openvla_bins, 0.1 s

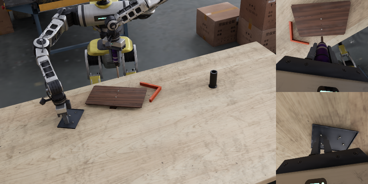R -361 144 1741, 13 79 60, -20 -57 80, 12. L -117 -173 1830, 7 80 59, -89 -22 41, 33. Base. Camera 1139, -7 -81 -59

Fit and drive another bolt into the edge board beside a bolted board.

128 130 129 128 128 128 27 128 128 128 128 128 128 35 128 128 128
